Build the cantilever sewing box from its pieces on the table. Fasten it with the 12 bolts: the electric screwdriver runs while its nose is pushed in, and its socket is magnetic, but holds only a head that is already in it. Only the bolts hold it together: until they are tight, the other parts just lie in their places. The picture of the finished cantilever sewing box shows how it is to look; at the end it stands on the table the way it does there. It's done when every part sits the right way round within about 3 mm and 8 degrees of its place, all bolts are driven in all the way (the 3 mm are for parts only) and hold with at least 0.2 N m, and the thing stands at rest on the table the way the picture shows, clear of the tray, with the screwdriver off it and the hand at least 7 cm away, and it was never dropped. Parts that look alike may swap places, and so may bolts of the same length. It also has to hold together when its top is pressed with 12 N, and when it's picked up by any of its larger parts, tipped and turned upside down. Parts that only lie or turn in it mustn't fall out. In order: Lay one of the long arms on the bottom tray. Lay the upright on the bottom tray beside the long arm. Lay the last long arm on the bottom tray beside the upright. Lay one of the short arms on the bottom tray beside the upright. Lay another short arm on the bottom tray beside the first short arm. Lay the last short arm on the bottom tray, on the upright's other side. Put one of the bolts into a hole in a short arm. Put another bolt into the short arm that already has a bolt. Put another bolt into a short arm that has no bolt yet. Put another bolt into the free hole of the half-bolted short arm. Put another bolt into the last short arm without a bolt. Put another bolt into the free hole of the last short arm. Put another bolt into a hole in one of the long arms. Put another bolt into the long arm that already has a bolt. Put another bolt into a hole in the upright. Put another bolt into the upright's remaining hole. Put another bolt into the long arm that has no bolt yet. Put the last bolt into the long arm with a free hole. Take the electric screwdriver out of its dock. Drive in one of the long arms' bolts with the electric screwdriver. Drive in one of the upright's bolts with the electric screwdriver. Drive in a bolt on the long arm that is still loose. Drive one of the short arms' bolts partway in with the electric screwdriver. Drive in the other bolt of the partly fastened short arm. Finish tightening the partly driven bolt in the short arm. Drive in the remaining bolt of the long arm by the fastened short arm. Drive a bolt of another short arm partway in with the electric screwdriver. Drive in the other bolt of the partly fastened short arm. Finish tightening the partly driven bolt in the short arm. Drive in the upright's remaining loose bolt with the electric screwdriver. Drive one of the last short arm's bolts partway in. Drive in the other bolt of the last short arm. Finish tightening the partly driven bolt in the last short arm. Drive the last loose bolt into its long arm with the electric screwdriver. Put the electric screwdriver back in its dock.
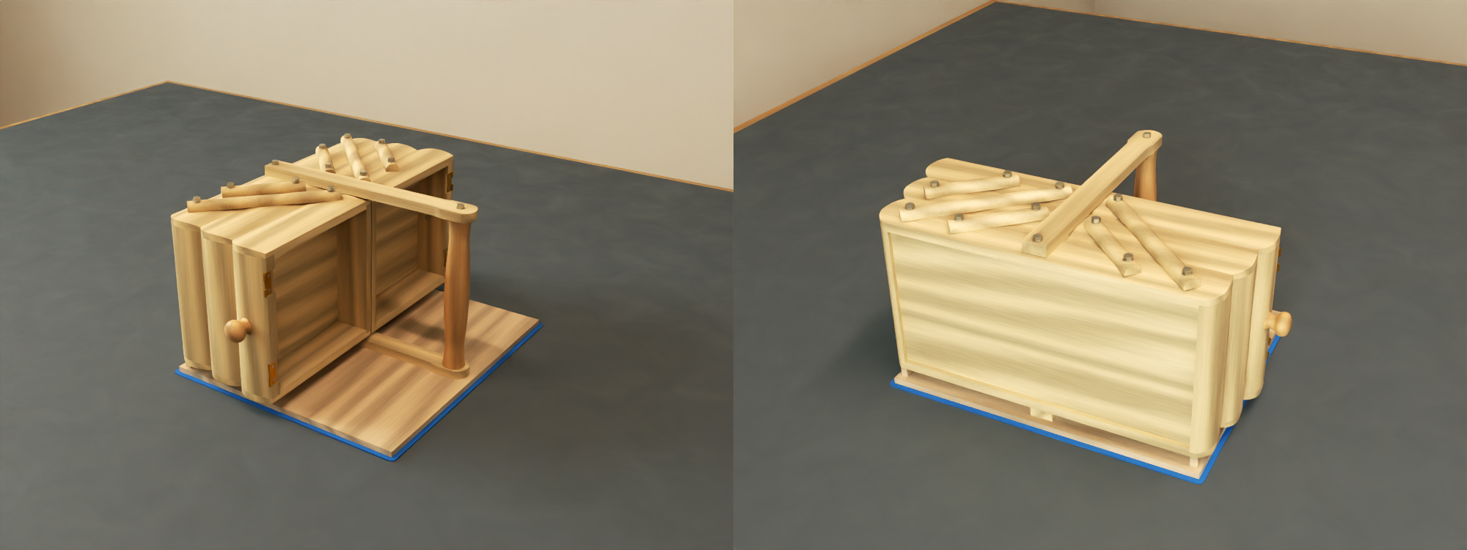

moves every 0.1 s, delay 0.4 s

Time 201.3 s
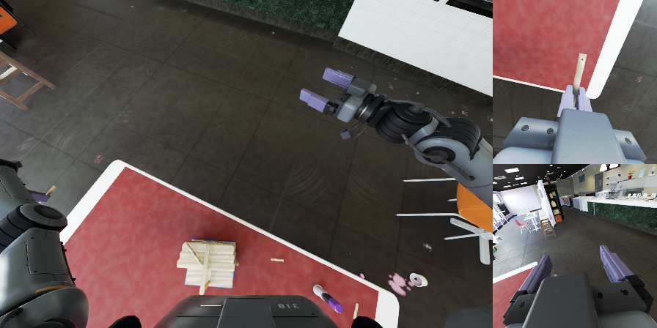C569 R545584340431516571572499570094e642576233 L300666278500600498407501536011e375603249 E500569

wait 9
L501500500500501501500
R500502501501500500500 L503500501499503504500
R501504502502500501500 L507500504498506509500e513527493
R501506503503501502500 L513499508497510516500e520545482
R502508503503501503500 L519499510496514521500e524553468
R503512504504501503500 L524499514495517525500e527553459
R504514505506502503500 L527498517495519528500e529547456
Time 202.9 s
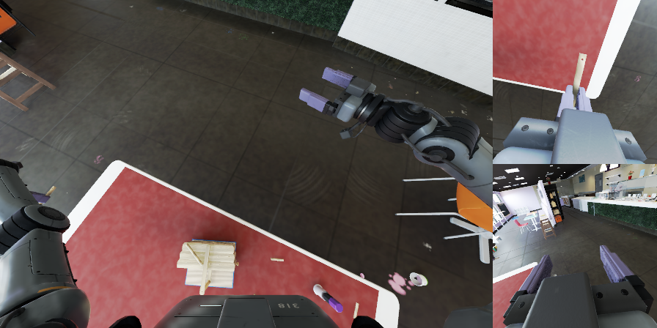C569 R545585341431516571571498570094e642576234 L301666277497600497407499538011e376605248 E500569

R505517506507502504500 L530497518495522529500
R506519508507501505500 L532495518494523529500e528531460
R506521508507501505500 L534493518494523530500
R505523506506501504500 L535492518493524530500
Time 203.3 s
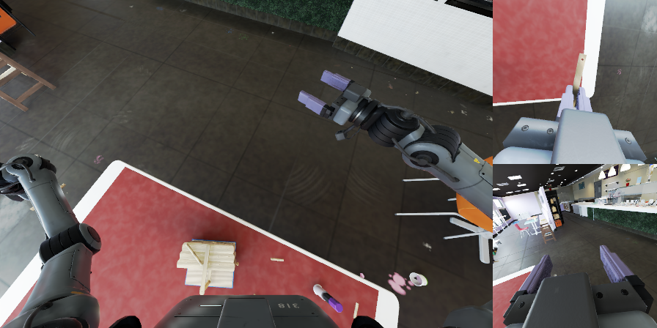C569 R546588342431509572572498569094e642578234 L308665282467594495421475556011e386626236 E500569

R504524504504500503500 L537493517493525528500
R504524504504500502500 L539493517494526528500e503504457
R503525501503500501500 L542493519495527528500
R503524498502500501500 L544492520495527527500
